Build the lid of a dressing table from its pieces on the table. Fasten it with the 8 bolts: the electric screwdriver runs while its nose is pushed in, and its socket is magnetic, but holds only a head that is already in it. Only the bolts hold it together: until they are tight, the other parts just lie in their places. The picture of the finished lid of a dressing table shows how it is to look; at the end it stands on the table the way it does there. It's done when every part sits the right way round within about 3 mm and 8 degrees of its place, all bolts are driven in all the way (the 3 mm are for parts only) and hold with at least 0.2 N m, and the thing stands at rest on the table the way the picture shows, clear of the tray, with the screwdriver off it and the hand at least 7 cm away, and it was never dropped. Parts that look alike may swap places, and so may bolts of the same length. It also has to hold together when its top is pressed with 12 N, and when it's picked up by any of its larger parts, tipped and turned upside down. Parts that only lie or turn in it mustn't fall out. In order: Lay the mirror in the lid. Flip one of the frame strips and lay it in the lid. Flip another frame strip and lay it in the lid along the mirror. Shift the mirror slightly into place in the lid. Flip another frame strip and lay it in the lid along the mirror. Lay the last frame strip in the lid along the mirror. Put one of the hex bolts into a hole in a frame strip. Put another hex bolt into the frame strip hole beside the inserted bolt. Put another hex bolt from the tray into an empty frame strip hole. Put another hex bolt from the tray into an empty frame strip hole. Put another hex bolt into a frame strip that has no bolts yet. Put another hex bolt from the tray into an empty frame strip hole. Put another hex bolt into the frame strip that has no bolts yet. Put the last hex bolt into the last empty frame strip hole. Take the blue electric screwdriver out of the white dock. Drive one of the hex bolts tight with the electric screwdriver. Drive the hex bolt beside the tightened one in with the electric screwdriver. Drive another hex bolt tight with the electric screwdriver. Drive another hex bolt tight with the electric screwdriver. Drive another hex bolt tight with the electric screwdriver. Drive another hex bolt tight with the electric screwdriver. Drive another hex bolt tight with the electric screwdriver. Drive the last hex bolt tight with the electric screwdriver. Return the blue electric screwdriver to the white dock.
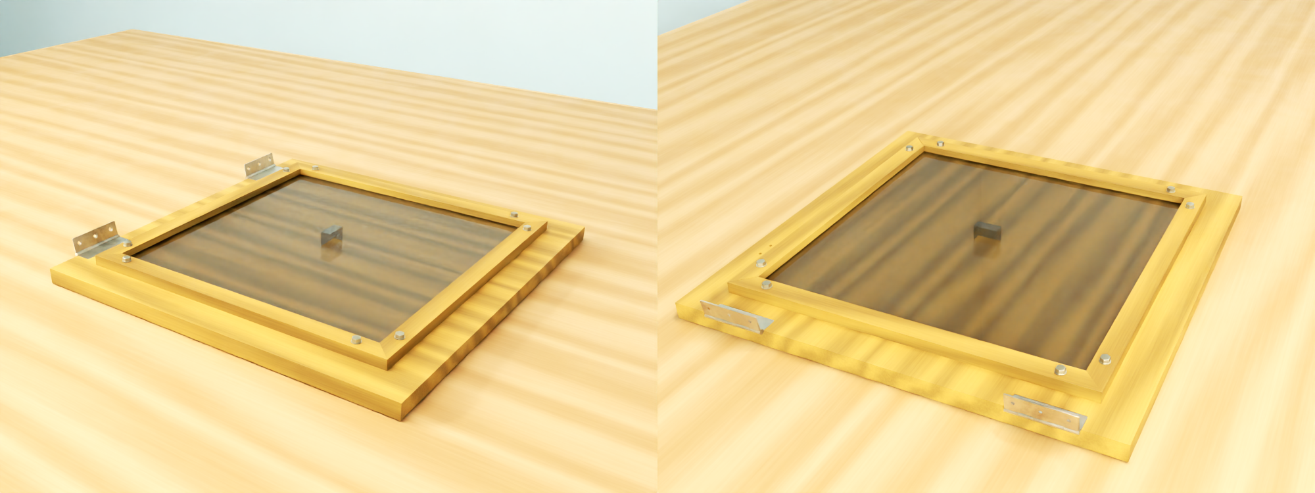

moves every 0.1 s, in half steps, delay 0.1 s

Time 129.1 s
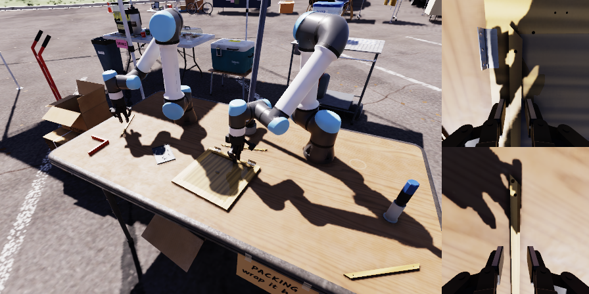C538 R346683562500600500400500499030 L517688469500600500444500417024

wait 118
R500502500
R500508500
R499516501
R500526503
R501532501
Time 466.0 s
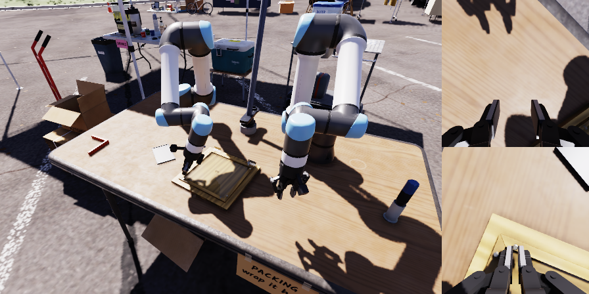C538 R457684444464593508520499598006 L556661387500600500402500480040

R500504500
hold
R499502499
hold
R500502500
hold
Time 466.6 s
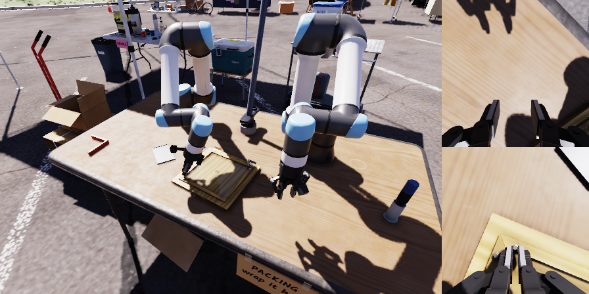C538 R457685444464593508520499598006 L556661387500600500402500480040

hold
R499500501
hold
R499502499
R500504500
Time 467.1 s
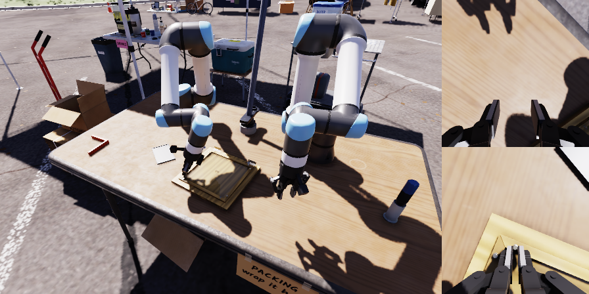C538 R457685444464593508520500598006 L556661387500600500402500480040

R500504500
R500504500
hold
hold
hold
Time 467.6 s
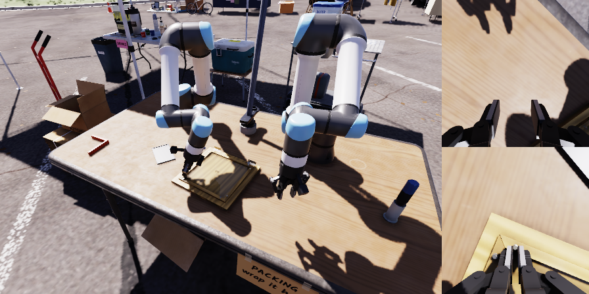C538 R457686444464593508520499598006 L556661387500600500402500480040

hold
hold
hold
hold
hold
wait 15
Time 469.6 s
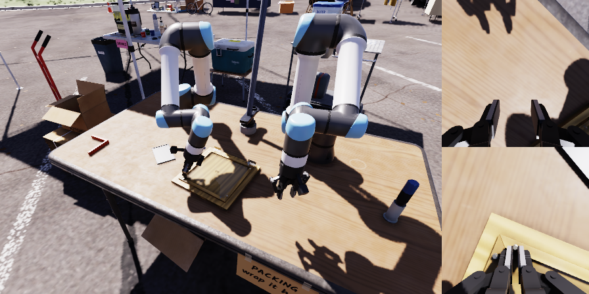C538 R457686444464593508520500598006 L556661387500600500402500480040

hold
hold
hold
hold
hold
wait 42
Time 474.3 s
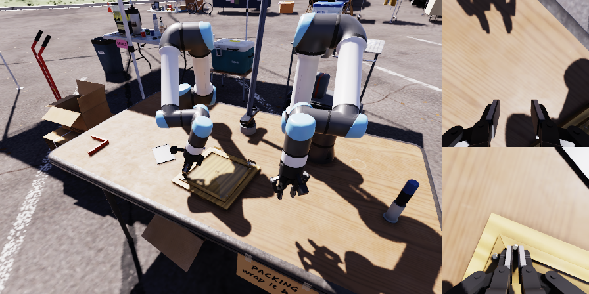C538 R457686444464593508520500598006 L556661387500600500402500480040

hold
hold
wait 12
R500500500500498500506 L506498500500498500515
L518494500
R500494500500500500500 L537490499500496500500
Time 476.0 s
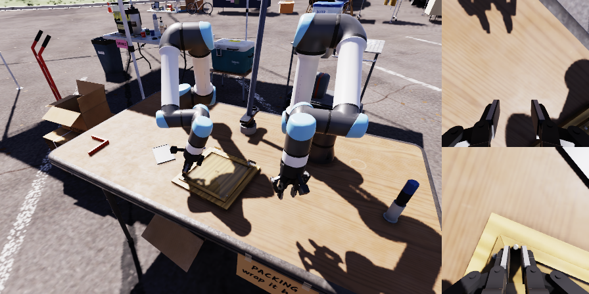C538 R457686444464593508519499598012 L558660387500600500402500480040

R500480500 L554484500500492500500
R494466505500500500528 L568478501500490500500
R485454516499500496500 L584474500500486500500
R469452531499500493500 L591474499500484500500
R451458550498500489500 L595470498499482499500
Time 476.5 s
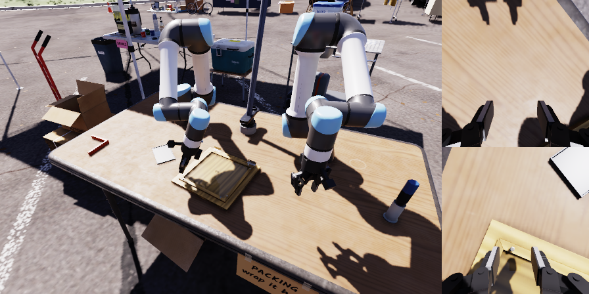C538 R454677446466594507519500598041 L576655387499600500405499470055

R438470563498502486500 L594472499500482497500
R434476567498502486500 L592472498501480499500
R432478569499500484500 L595472498501478499500
R434480567498500483500 L595472498500478497500
R435480566498500483500 L596472500500480497500
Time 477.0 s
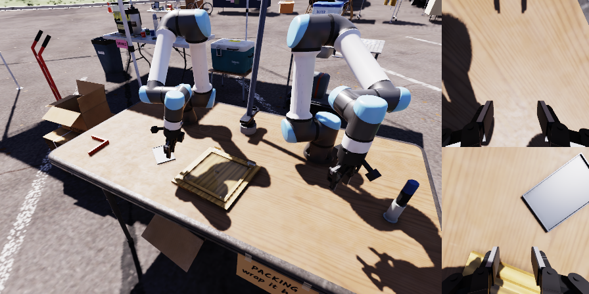C538 R437670464479598504519500598041 L602647387499600499412499453055

R434478567498500483500 L598472498501480499500
R434478567498502486500 L595474498501478499500
R434478567498502486500 L595472498500478497500
R440480562499500487500 L595470498500480497500
R451482550500500492500 L594470497501482499500
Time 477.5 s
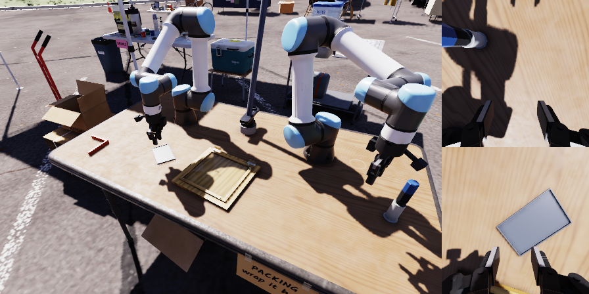C538 R418664482495600500520501598041 L628640386499600499423499436055

R461486538500500494500 L594472497501482499500
R473492527502500496500 L594474499500484497500
R480494520 L586476501500486497500
R486494515501500499500 L572484500501488499500
R490496509 L554498497501492499500
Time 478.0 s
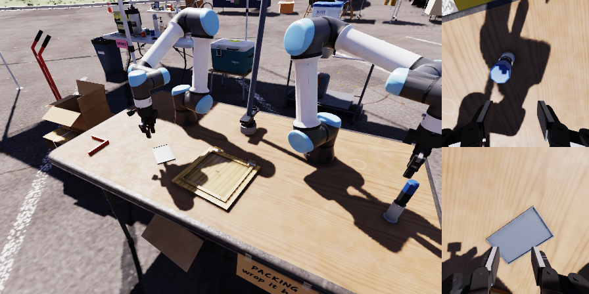C538 R410661491499600500520500598041 L653632386500600499434499425055

R493498504 L536510498
R496500504 L520516498
R499500501 L510516499499498499500
L503514500
L500508500
